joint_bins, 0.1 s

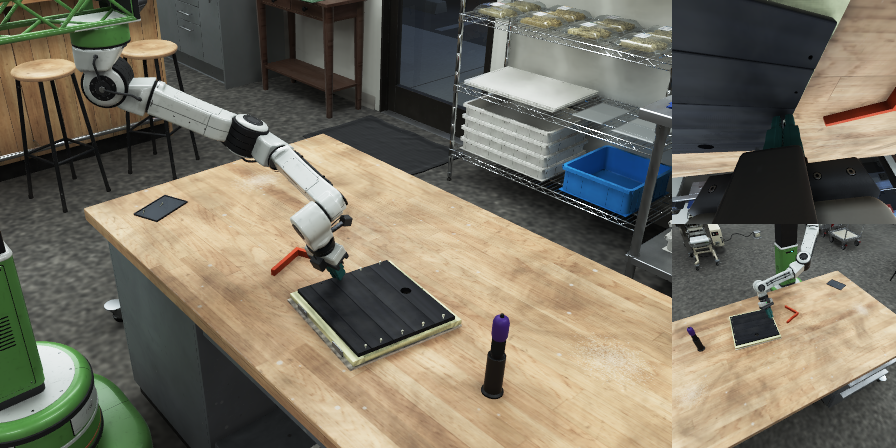R joints 36 67 89 55 -43 -86 72, 653 -517 55, 47 11 -88, -21 98 1, 6. Torso joints 468. Base. Camera -328 -1723 1077, 55 68 -49, 77 -63 -1

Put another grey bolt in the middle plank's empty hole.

127 128 128 129 128 128 128 0 128 128 128 128
